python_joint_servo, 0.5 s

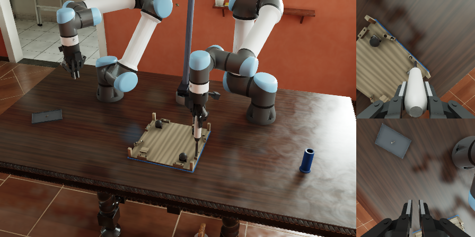R joints -35 -36 125 89 90 -95, 338 -450 276, 0 0 -100, -87 50 0, 11. L joints 15 1 109 110 90 -34, 485 169 213, 0 1 -100, 75 66 0, 30. Camera 1724 401 1075, -80 -20 -56, -25 97 1
right.servo_j([-0.606, -0.622, 2.173, 1.551, 1.568, -1.653])
right.gripper.move(0.011)
left.servo_j([0.259, 0.019, 1.903, 1.922, 1.573, -0.588])
left.gripper.move(0.030)

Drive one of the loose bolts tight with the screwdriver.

left.servo_j([0.253, 0.025, 1.927, 1.951, 1.564, -0.594])
left.gripper.move(0.020)
